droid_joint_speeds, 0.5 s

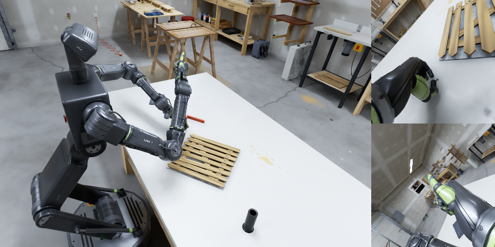R joints 51 13 -36 101 77 -33 65, 493 106 438, -26 96 11, 96 24 15, 0, tips 67 94 79, 22 35 66, 6 32 58, -12 29 54, -27 35 68. L joints 77 28 -109 94 35 -46 75, 523 45 10, 1 -6 -100, -94 34 -3, 0, tips 17 -36 106, 18 -58 107, 7 -44 74, -10 -41 66, -21 -39 59. Torso joints 396. Base. Camera -54 -1002 942, 41 70 -59, 88 -48 4

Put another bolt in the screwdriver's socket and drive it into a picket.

[0.00, 0.00, 0.00, 0.00, 0.00, 0.00, 0.00, 1.00, 0.000, 0.000, 0.000, 0.000, 0.000, 0.000, 0.000, 0.000, 0.000, 0.000, 0.000, 0.000, 0.000, 0.000, 0.000, -0.01, 0.01, 0.00, 0.00, -0.01, 0.01, 0.00, 1.00, 0.000, 0.001, 0.003, 0.000, 0.000, 0.002, 0.000, 0.000, -0.002, 0.000, 0.000, -0.002, 0.000, 0.000, 0.001, 0.000, 0.000, 0.000, 0.000]
